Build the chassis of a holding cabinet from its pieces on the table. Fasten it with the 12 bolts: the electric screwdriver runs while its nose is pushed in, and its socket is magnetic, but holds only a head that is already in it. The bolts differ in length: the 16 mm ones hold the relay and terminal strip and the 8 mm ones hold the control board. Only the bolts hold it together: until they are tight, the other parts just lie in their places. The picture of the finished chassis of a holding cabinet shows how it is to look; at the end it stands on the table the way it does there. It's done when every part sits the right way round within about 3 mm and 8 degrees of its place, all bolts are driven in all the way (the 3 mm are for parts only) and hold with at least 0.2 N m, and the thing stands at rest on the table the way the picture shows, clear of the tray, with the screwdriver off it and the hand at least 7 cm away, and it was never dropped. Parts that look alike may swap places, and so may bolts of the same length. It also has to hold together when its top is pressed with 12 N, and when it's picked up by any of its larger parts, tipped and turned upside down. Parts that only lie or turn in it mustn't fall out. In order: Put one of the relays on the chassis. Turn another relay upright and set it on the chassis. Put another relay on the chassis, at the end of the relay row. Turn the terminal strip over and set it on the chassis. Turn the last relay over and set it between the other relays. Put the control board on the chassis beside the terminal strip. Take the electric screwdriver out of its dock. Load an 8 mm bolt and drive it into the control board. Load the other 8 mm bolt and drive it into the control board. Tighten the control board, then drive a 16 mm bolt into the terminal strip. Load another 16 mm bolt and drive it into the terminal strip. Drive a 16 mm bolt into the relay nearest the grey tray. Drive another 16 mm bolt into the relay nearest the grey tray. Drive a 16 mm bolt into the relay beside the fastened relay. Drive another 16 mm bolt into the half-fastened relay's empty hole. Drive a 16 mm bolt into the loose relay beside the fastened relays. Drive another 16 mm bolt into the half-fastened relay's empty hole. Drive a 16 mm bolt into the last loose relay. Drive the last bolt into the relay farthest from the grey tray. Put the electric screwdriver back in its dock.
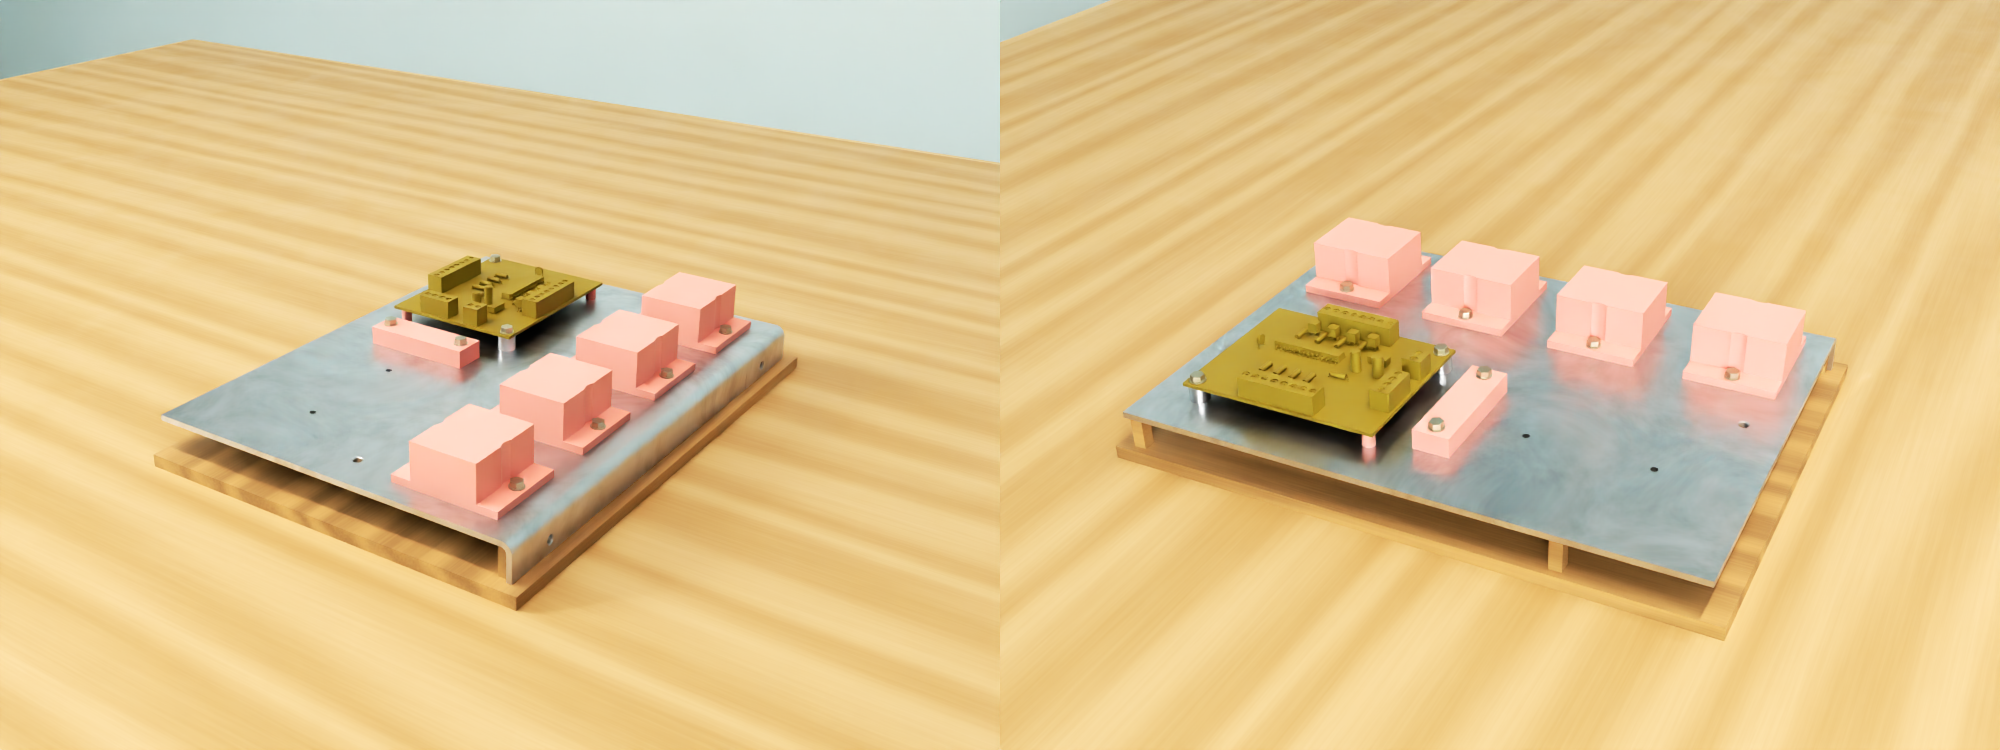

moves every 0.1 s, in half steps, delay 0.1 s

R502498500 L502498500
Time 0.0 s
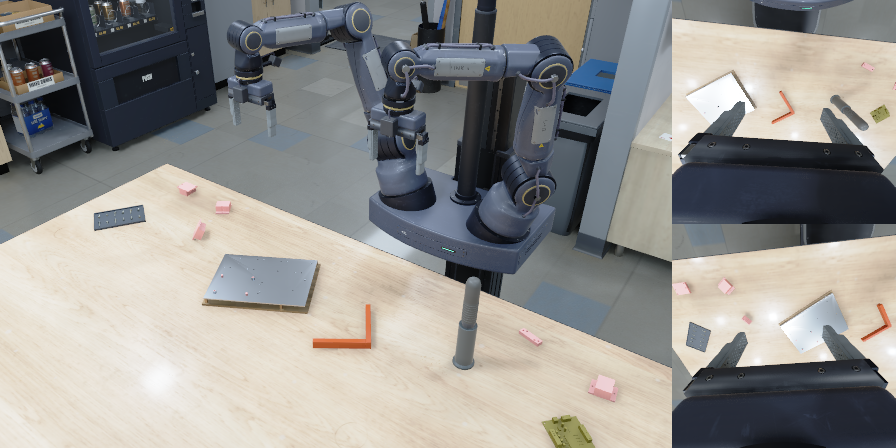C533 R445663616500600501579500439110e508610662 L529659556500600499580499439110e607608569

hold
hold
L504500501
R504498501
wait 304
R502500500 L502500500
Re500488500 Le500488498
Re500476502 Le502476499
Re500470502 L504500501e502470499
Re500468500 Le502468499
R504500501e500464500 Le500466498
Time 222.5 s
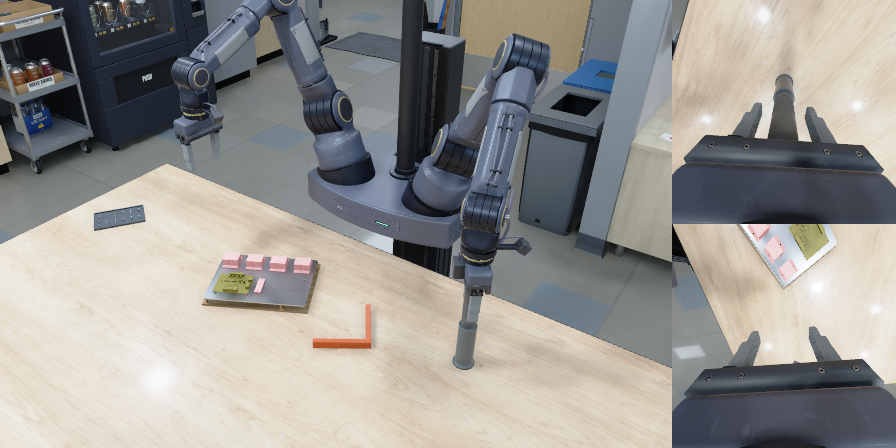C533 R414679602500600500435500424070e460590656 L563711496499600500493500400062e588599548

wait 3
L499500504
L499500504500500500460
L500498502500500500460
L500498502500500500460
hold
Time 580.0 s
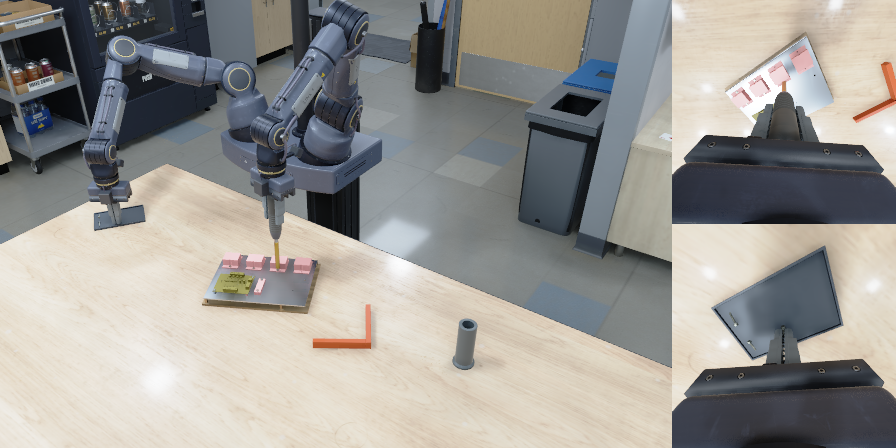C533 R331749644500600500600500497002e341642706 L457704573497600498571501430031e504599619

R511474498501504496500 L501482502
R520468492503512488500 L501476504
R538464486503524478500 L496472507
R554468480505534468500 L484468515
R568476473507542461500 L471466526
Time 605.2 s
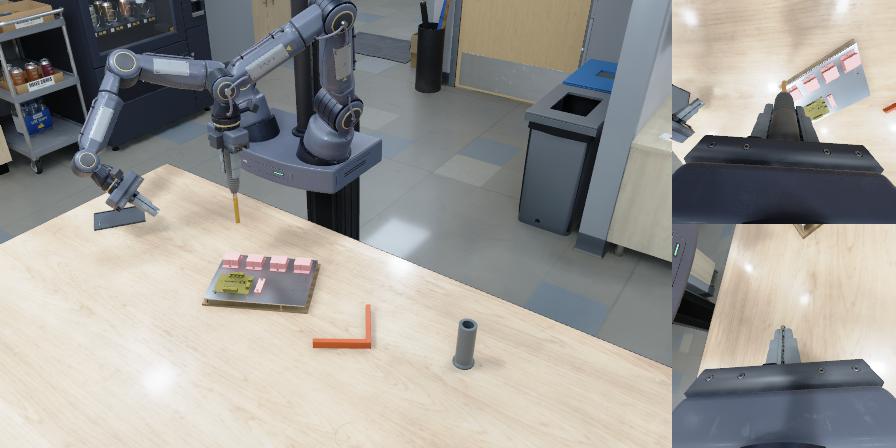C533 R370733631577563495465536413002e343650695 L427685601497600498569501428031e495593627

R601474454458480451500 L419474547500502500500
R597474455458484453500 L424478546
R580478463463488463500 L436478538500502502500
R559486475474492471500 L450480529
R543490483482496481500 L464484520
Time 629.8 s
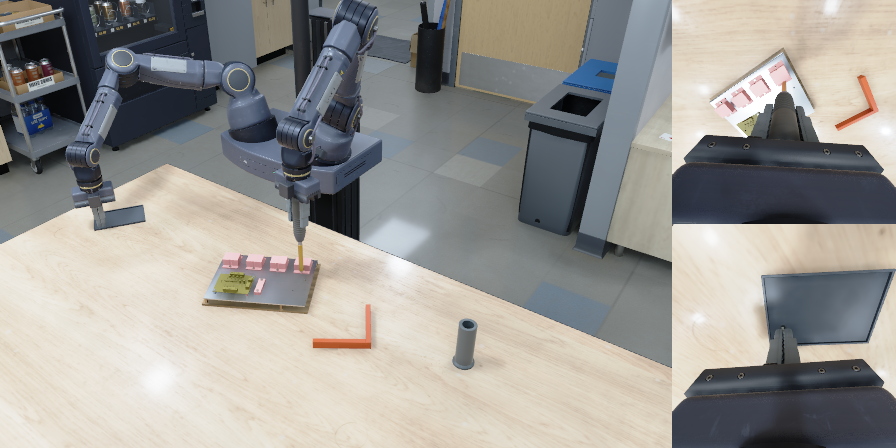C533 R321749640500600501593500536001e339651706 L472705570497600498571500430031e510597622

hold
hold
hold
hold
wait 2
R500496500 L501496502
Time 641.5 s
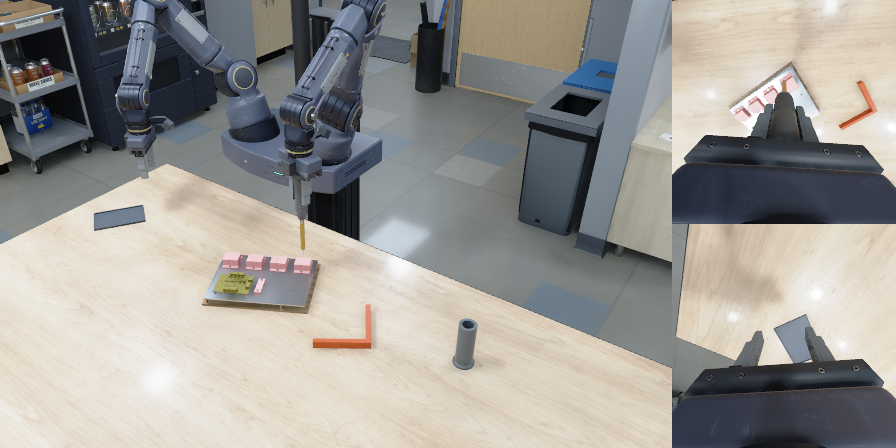C533 R358715660500600501496501400060e366604717 L474696581497600498568501427031e515592633

hold
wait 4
L502502500
L504508499
L504516501
L503524503
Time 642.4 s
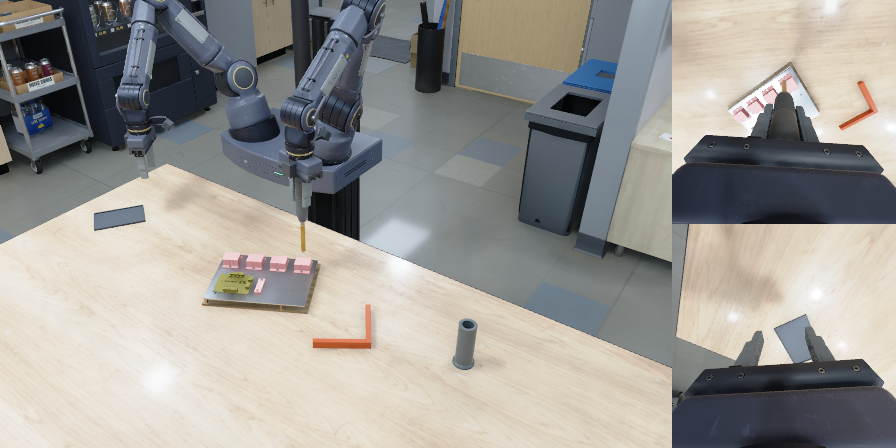C533 R358715660500600501496501400060e366604717 L474697581497600498568501427031e514592633

L501524502
L501516502
L501510502
L501506502
L501508502
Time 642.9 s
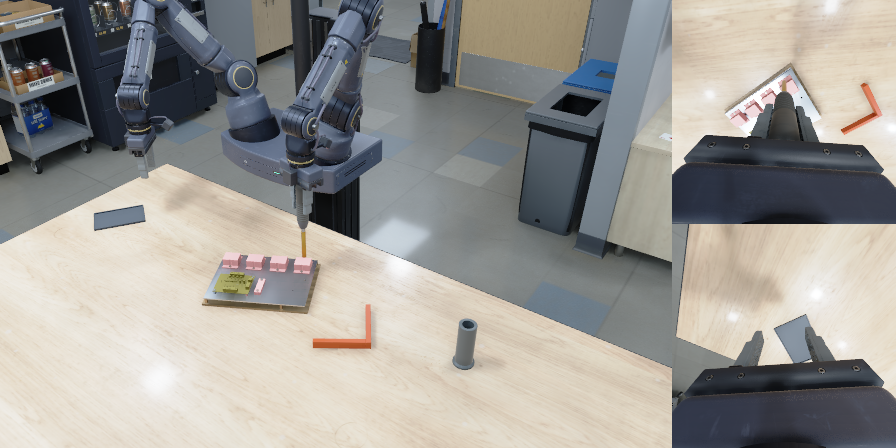C533 R358715660500600501496501400060e366604717 L474702581497600498568501427031e513593630

hold
hold
hold
hold
L500496502
hold
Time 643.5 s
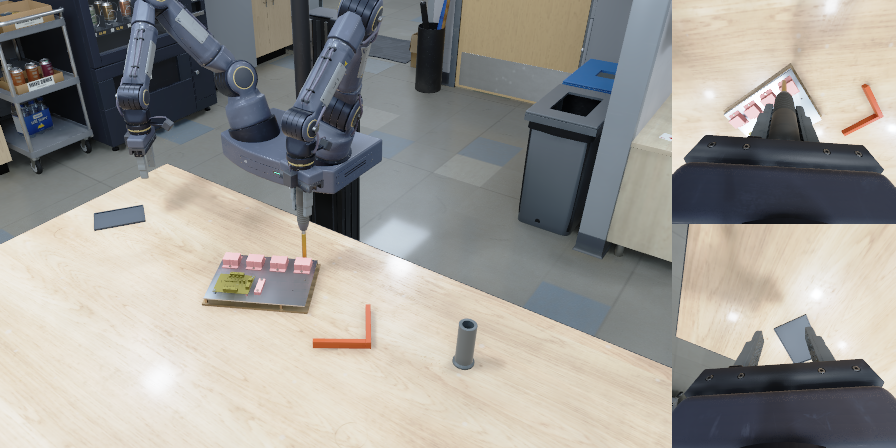C533 R358715660500600501496501400060e366604717 L474704581497600498568501427031e513594629

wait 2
L501498502
L501502502
L501504502
L501504502
L501506502
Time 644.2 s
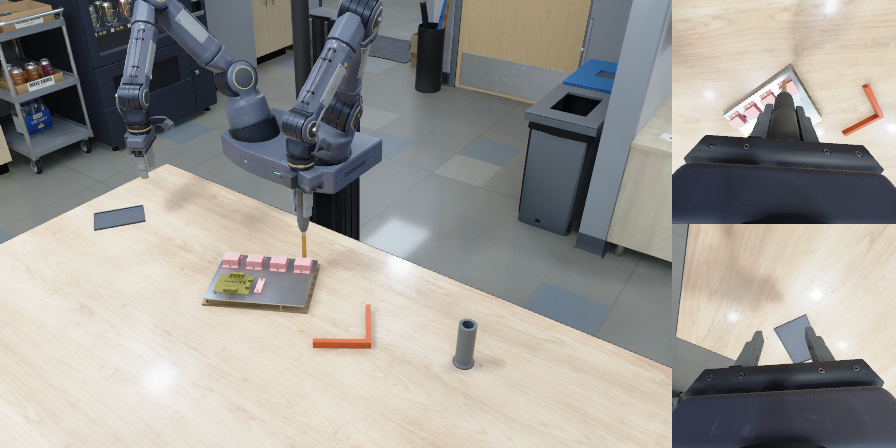C533 R358715660500600501496501400060e366604717 L474704581497600498568501427031e512594628

L501510502
L501510502
hold
L501506502
hold
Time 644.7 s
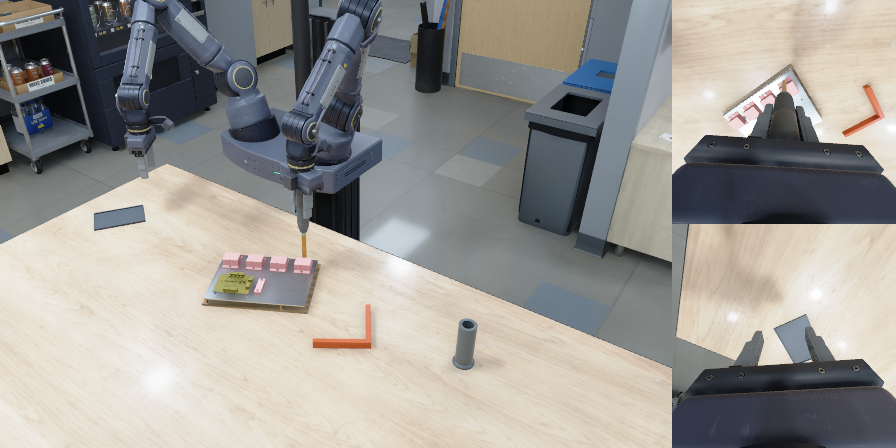C533 R358715660500600501496501400060e366604717 L474705581497600498568501427031e512594628

hold
L501506502
hold
hold
hold
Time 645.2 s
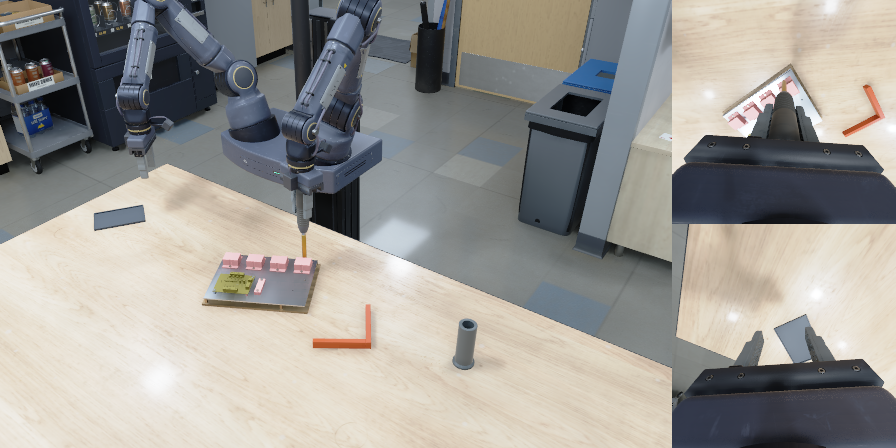C533 R358715660500600501496501400060e366604717 L474705581497600498568501427031e512594628

hold
L501506502
L500508502
hold
L501508502
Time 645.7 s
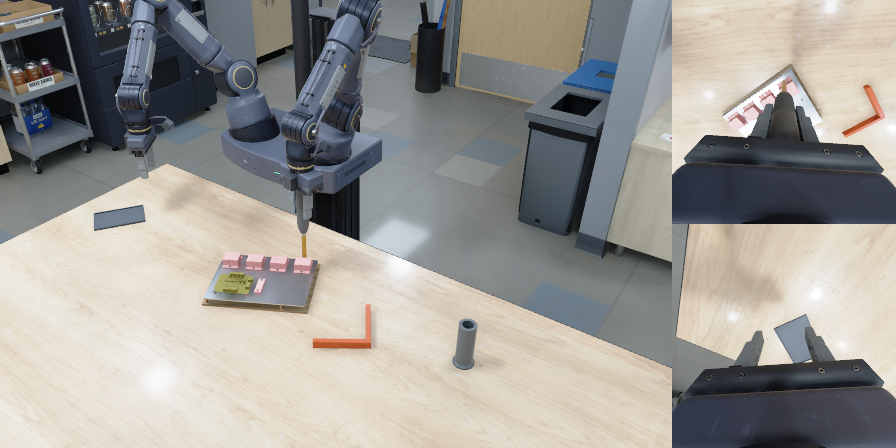C533 R358715660500600501496501400060e366604717 L474706581497600498568501427031e512594627

hold
hold
hold
hold
hold
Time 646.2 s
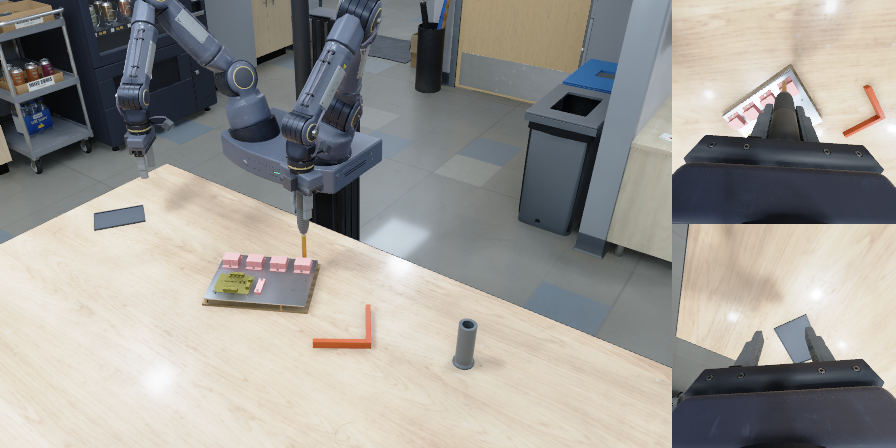C533 R358715660500600501496501400060e366604717 L474706581497600498568501427031e512594627

hold
L500506502
hold
hold
L501506502
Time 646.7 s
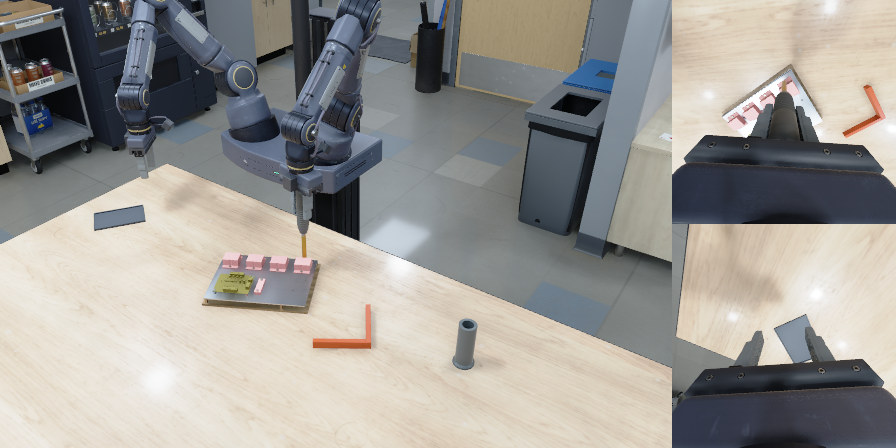C533 R358715660500600501496501400060e366604717 L474706581497600498568500427031e511595627

hold
L501506504
hold
hold
L501506502
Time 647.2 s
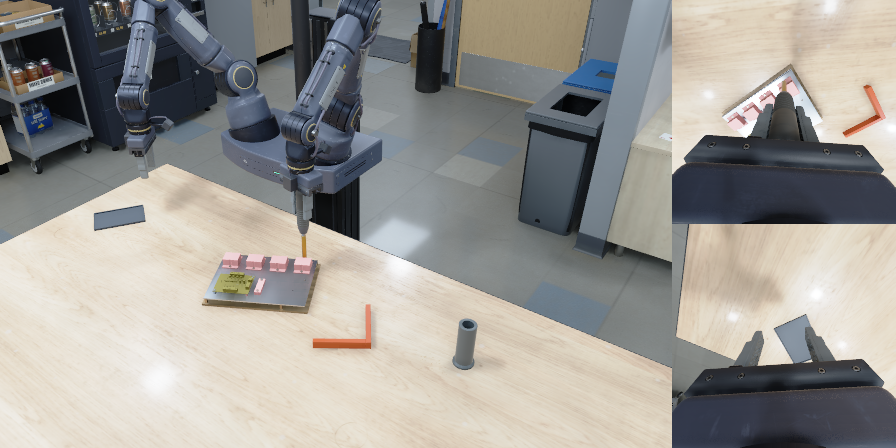C533 R358715660500600501496501400060e366604717 L474706581497600498568500427031e512595627

hold
hold
L501506502
L501508502
hold
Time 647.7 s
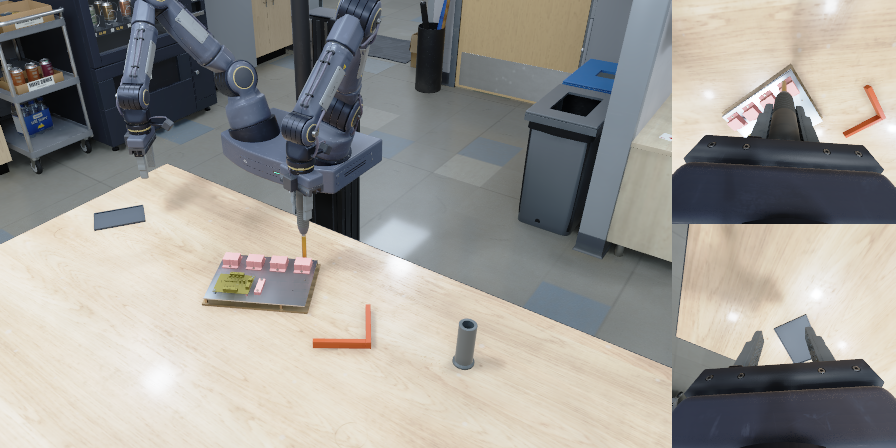C533 R358715660500600501496501400060e366604717 L474706581497600498568501427031e512595627

hold
hold
hold
hold
hold
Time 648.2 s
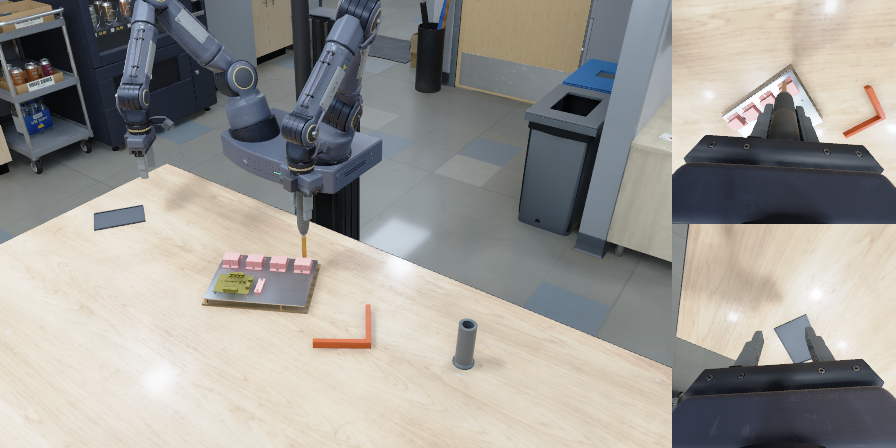C533 R358715660500600501496501400060e366604717 L474707581497600498568501427031e511595627

L501506502
hold
hold
L501506502
hold
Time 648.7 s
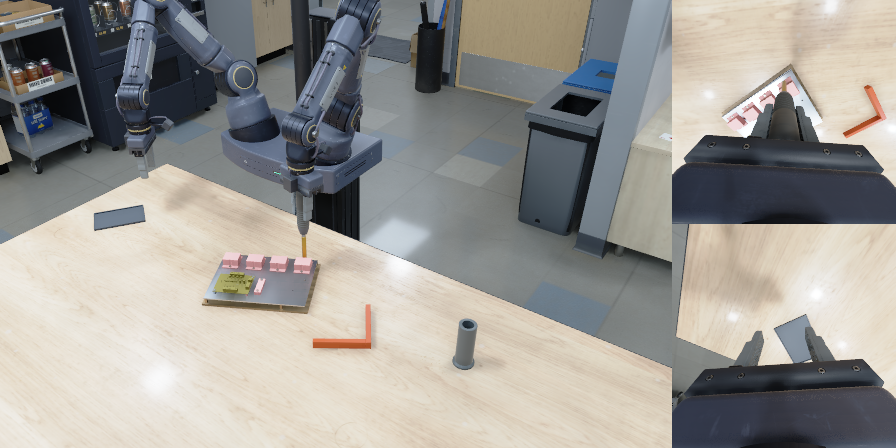C533 R358715660500600501496501400060e366604717 L474707581497600498568501427031e511595627

hold
hold
hold
L501504502
L503500503500496500500
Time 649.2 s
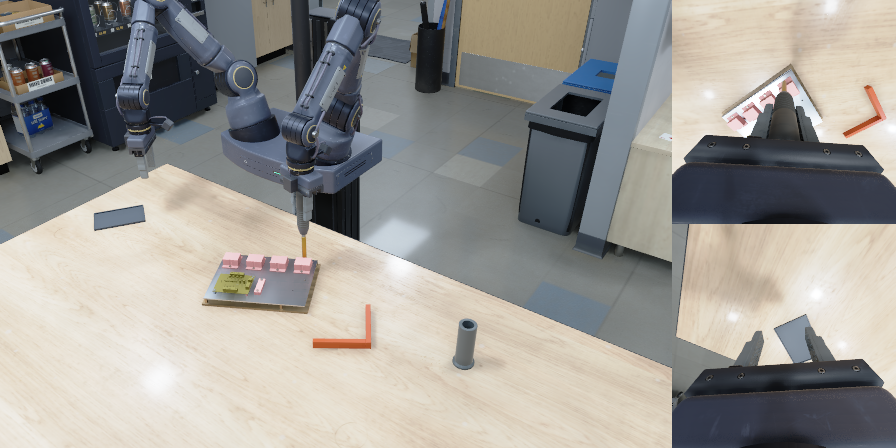C533 R358715660500600501496501400060e366604717 L474707581497600498568501427031e511595627

L503494503500494500500
L503494503500494500500
R501498502 L502494500500494500500
L502492500
L500488502
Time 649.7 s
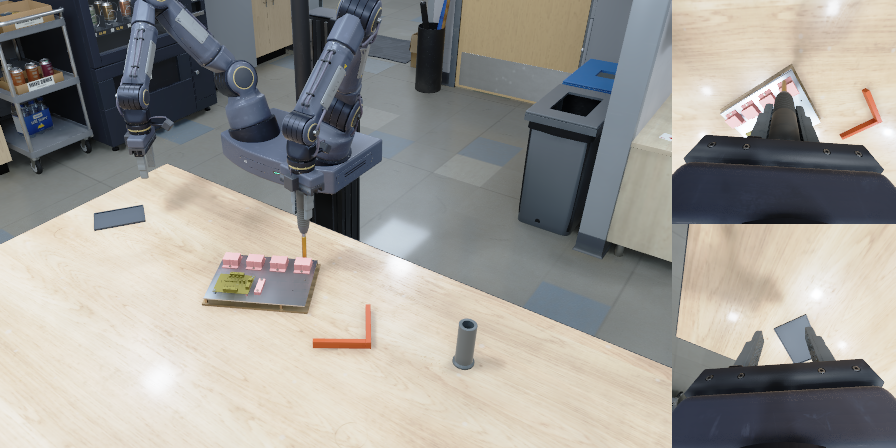C533 R358715660500600501496501400060e366604717 L474706581496600498571501430031e512594628

L500488502
hold
L502496500
hold
hold
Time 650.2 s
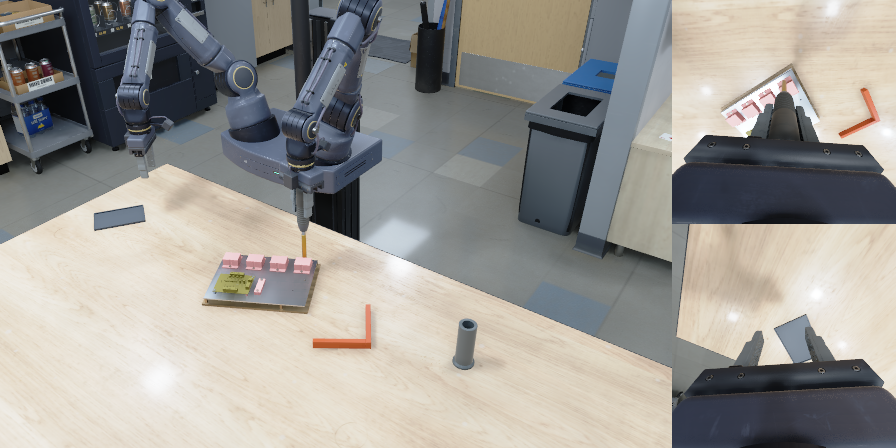C533 R358715660500600501496501400060e366604717 L474704581497600498571501430031e512594628

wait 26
L500494502
L500486502
L500476502
L498468501
L498466501
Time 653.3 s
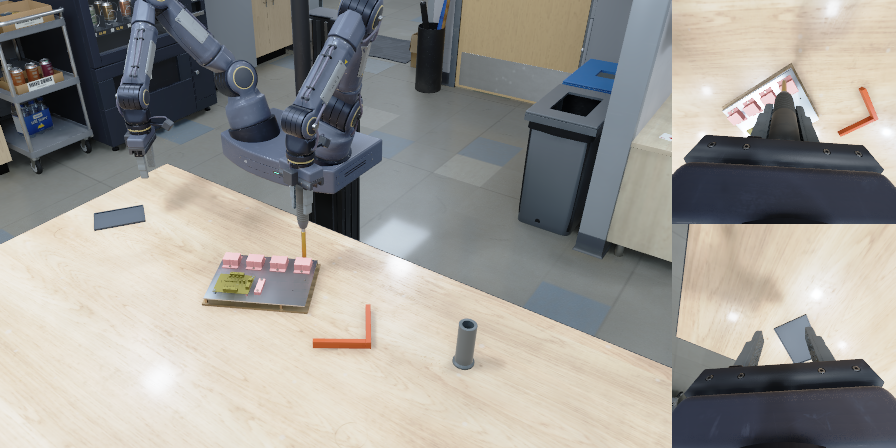C533 R358715660500600501496501400060e366604717 L474701581497600498571501430031e513593630

L500472502
L501482502
hold
hold
hold
L501496502
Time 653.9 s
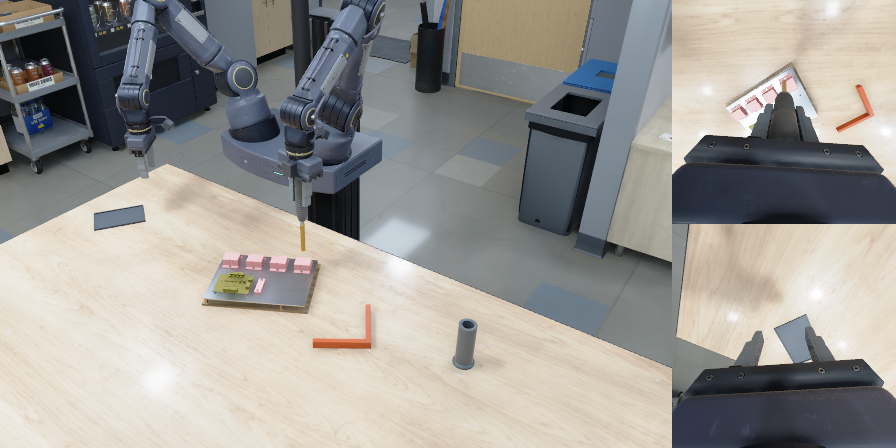C533 R358715660500600501496501400060e366604717 L474697581497600498571501430031e514592633

hold
B501506500
B503516500
B506529500
R505498497500500500500 B509540500
B511549500
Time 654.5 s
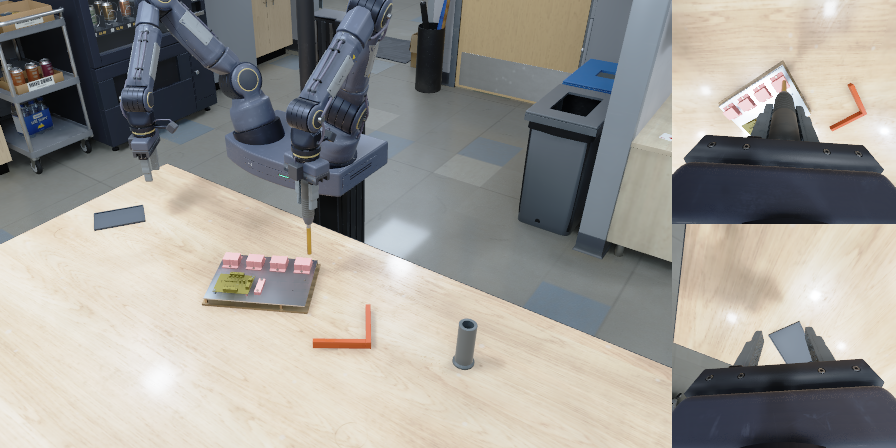C533 R363715653500600501496501400060e370604712 L480696574497600498571500430031e519592628

B512556500
B512560500
B512560500
B513560500
B512557500
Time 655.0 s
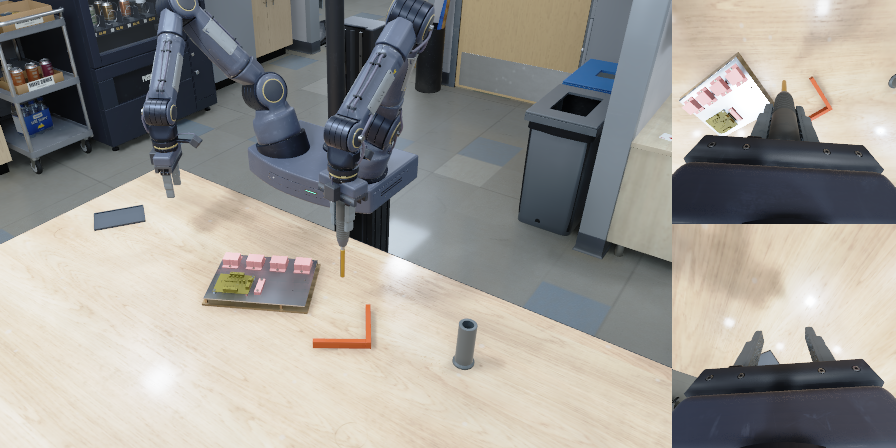C533 R385715629500600501496501400060e390604689 L501696550497600498571501430031e539592605

L500498500 B510549501
B508540501
B506528500
B504517500
hold
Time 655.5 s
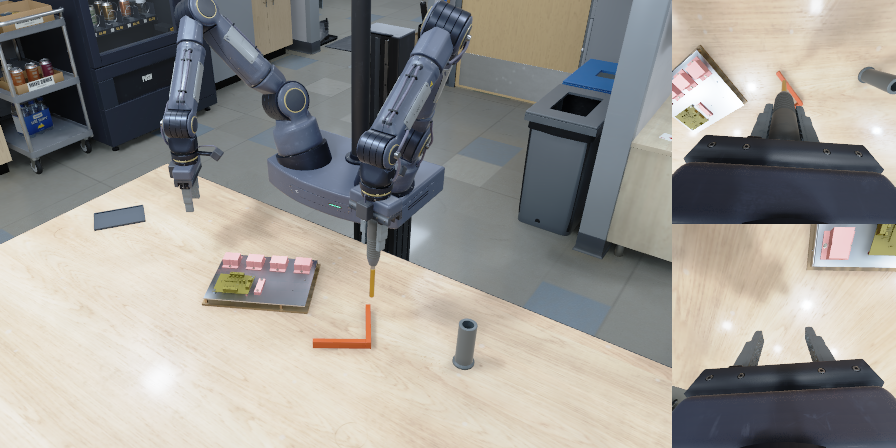C533 R400715612500600501496501400060e407604670 L516697532497600498571501430031e556592586

hold
hold
hold
hold
hold
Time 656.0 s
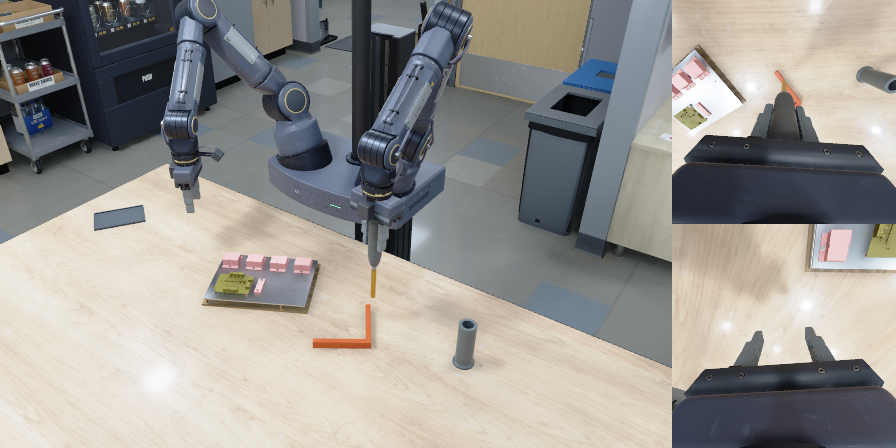C533 R400715611500600501496501400060e408604668 L516696532497600498572501430031e557592584

hold
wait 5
L504496499
L512492494
L526486484500496500500
L539480472
